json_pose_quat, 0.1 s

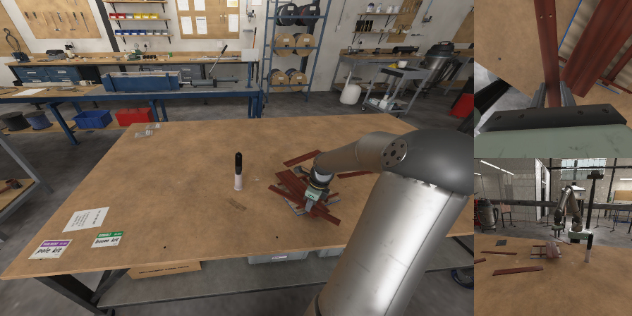R 464 -202 859, 0 0 -100, 72 -70 0, 28. Base. Camera 19 142 1457, 80 -7 -60, -9 -100 0
{"arm": {"position": [0.464, -0.202, 0.859], "rotation": [0.000, 0.921, 0.390, 0.001], "gripper": 0.028}, "base": [0.000, 0.000, 0.000]}

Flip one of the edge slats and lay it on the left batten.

{"arm": {"position": [0.506, -0.189, 0.858], "rotation": [0.002, 0.962, 0.275, -0.001], "gripper": 0.021}}
